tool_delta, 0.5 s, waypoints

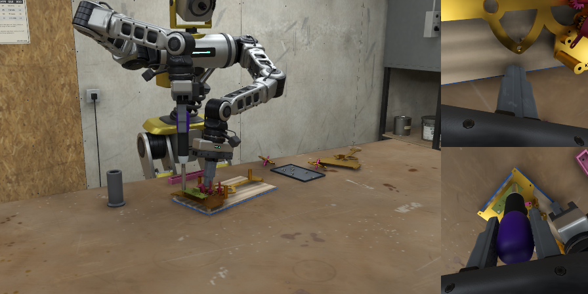R -102 249 1156, -1 100 -5, -15 5 99, 34. L -38 431 1243, -15 98 -15, -87 -20 -46, 0. Base. Camera 450, 0 25 97, 100 1 0

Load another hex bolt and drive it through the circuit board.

R500500501501499500466 L500498506500500500500 B500500500
